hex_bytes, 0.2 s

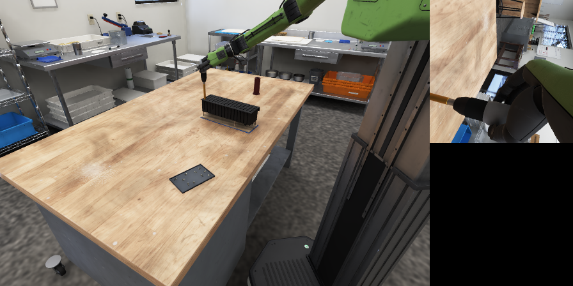R -58 322 1196, -70 50 51, -58 2 -81, 27, tips 15 24 124, 24 67 126, 6 66 125, -10 43 56. Base. Camera 606, 0 54 84, 100 0 0

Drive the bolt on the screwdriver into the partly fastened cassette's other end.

8037FD7FD800800800DE8800800800800800800800800800800800800800800800
